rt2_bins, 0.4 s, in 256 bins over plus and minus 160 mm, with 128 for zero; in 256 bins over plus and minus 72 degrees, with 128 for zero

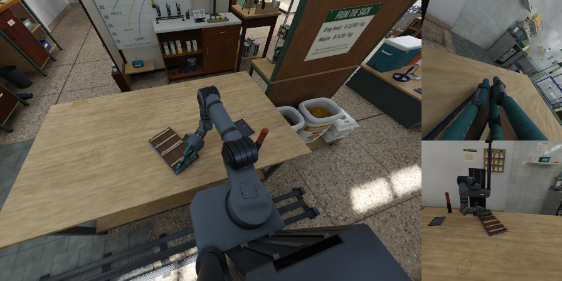R 359 226 46, -64 71 -29, -19 22 96, 13. Base. Camera 8 148 778, 54 -16 -83, -29 -96 0

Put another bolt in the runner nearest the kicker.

0 131 126 132 128 128 128 217 128 128 128
